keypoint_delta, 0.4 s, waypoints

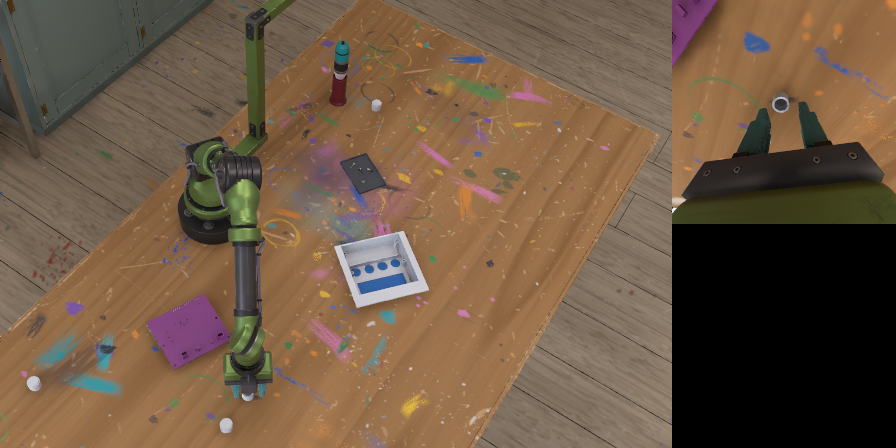R -83 1606 731, 0 100 0, 100 0 8, 41. Camera 1657, 5 81 59, 100 -6 0

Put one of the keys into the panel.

R496520500501500499501499499
